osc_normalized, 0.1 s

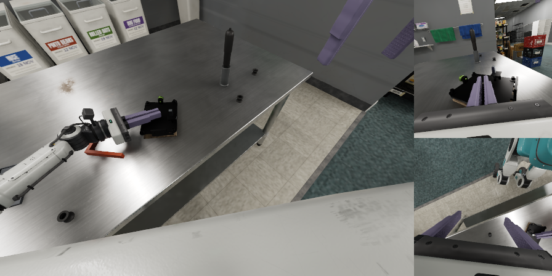R 377 -340 334, 0 0 -100, 0 100 0, 128. L 569 109 51, 42 -89 -17, -90 -43 0, 7. Camera 139 -12 480, 55 -9 -83, -17 -99 0

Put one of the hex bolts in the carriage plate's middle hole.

[0.000, 0.000, 0.000, 0.000, 0.000, 0.000, -1.00, 0.000, 0.000, 0.000, 0.000, 0.000, 0.000, 1.00]
